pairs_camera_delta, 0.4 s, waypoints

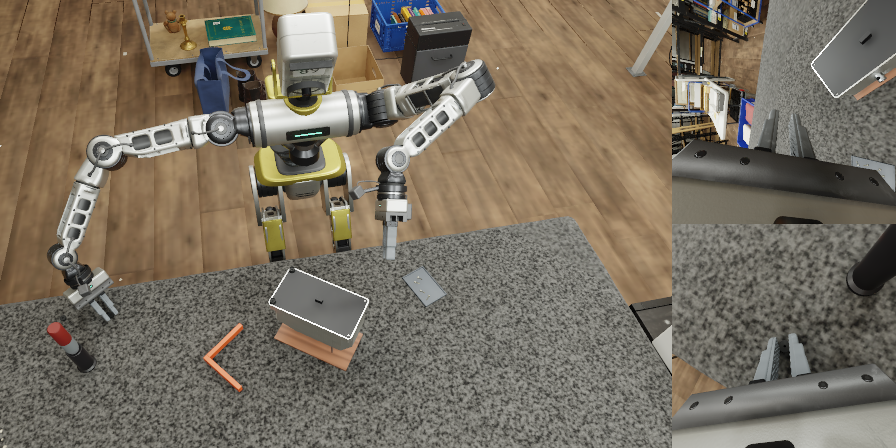R -627 247 1424, 36 79 50, -64 60 -48, 15. L 118 66 1147, -4 100 4, -14 -4 99, 16. Base. Camera 1316, 3 -61 -79

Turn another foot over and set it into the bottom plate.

R: position x=+7 y=-18 z=-20 rotation rx=+1.2 ry=+1.0 rz=-0.1 grip=-5 | L: position x=+0 y=+0 z=+0 | base forward=+0 left=+0 turn_left=+0.0
